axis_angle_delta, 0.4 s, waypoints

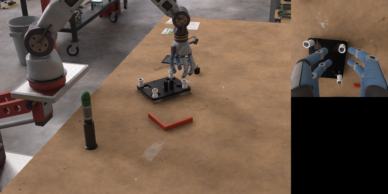R 839 228 107, 2 4 -100, 81 -59 -1, 51, tips 18 -37 147, 18 30 147, -18 29 147, -18 -30 147. Base. Camera 1272 -1524 928, -29 84 -46, 95 31 -4

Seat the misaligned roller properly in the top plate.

position: -0.1 -0.9 -1.2; rotation: -0.23 0.12 -0.97 10.7; gripper: 1.2; thumb: 0.0 2.2 -0.5; index: 0.0 -2.8 -0.9; middle: 0.0 -2.7 -0.9; ring: 0.0 2.8 -0.9
base: 0.0 0.0 0.0
